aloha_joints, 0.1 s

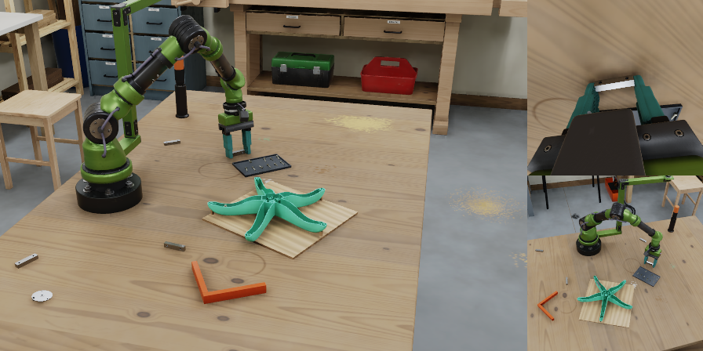R joints -27 45 41 102 -60 61 -62, 251 349 15, 7 -8 -99, 70 71 0, 51. Camera 788 -1380 809, -23 87 -44, 97 25 -1
[-0.469, 0.779, 0.710, 1.776, -1.052, 1.072, -1.090, 0.54]

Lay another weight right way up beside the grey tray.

[-0.516, 0.752, 0.643, 1.777, -0.985, 1.038, -1.117, 0.48]
